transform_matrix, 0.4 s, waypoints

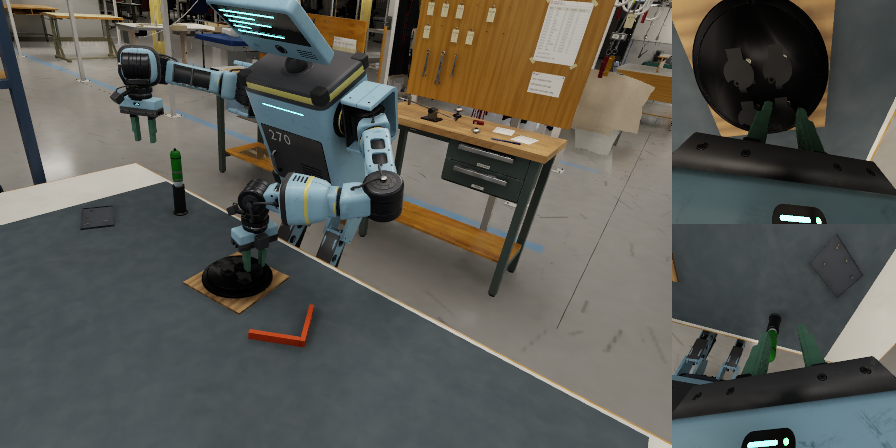R 444 -295 1044, -1 0 -100, 49 -87 0, 38. L 457 193 820, -5 -6 -100, -97 24 3, 33. Base. Camera 1125 889 1466, -74 -49 -47, -59 80 10
right matrix: 0.874 0.486 -0.006 0.444 0.486 -0.874 0.002 -0.295 -0.004 -0.005 -1.000 1.044; gripper: 0.038
left matrix: -0.237 -0.970 -0.048 0.457 -0.969 0.240 -0.063 0.193 0.072 0.031 -0.997 0.820; gripper: 0.033
base: 0.000 0.000 0.000

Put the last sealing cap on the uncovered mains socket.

right matrix: 0.874 0.486 -0.006 0.444 0.486 -0.874 0.003 -0.295 -0.004 -0.005 -1.000 1.044
left matrix: -0.246 -0.968 -0.044 0.456 -0.948 0.249 -0.199 0.194 0.203 -0.008 -0.979 0.817; gripper: 0.000
